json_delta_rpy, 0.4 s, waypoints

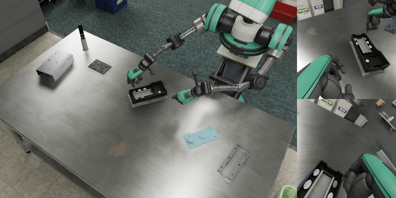R 644 -457 110, 6 -3 -100, 79 -61 7, 0, tips 21 44 81, 17 48 124, 7 44 74, -10 40 66, -22 39 60. L 564 -168 123, -43 -43 -79, -82 55 15, 16, tips 17 -25 107, 17 -69 108, 6 -43 74, -9 -40 66, -22 -39 60. Base. Camera 1529 248 1349, -53 -35 -77, -55 83 -1

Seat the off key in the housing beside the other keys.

{"right": {"position": {"x": -1.9, "y": 35.1, "z": 0.9}, "rotation": {"roll": 1.0, "pitch": -8.8, "yaw": -2.0}, "thumb": {"thumb_x": 0.0, "thumb_y": -0.1, "thumb_z": -0.4}, "index": {"index_x": -0.5, "index_y": 0.3, "index_z": 0.0}, "middle": {"middle_x": 0.0, "middle_y": 0.0, "middle_z": 0.1}, "ring": {"ring_x": 0.0, "ring_y": 0.0, "ring_z": -0.4}, "little": {"little_x": 0.9, "little_y": -0.6, "little_z": -0.6}}, "left": {"thumb": {"thumb_x": -0.1, "thumb_y": 0.2, "thumb_z": 0.0}, "index": {"index_x": -0.1, "index_y": 0.7, "index_z": -0.1}, "middle": {"middle_x": 0.0, "middle_y": 0.0, "middle_z": -0.5}, "ring": {"ring_x": 0.0, "ring_y": 0.8, "ring_z": -0.1}, "little": {"little_x": 0.9, "little_y": -0.3, "little_z": 0.3}}, "base": {"forward": -0.1, "left": 0.0, "turn_left": 0.0}}
